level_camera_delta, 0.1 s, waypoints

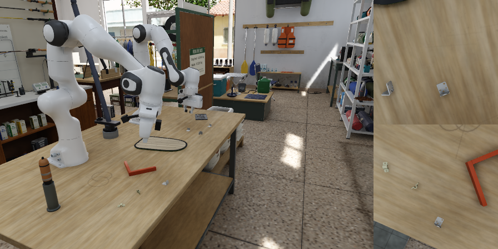R -174 378 971, -20 98 0, -2 -1 100, 26. L 3 456 1651, -15 98 -14, -72 -1 69, 34. Camera 605, -1 32 95, 100 2 0

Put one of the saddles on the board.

R455582417499489505500 L499582521495459504500
